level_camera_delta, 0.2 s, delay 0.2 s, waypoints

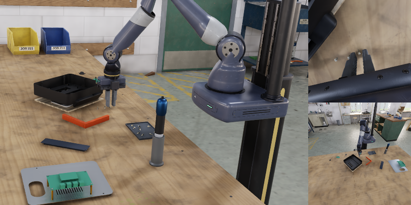R -139 642 1760, 0 100 2, 88 -1 48, 16. Base. Camera 664, 3 33 94, 100 -8 0

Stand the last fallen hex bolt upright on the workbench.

R504472499559505503512 B500501500
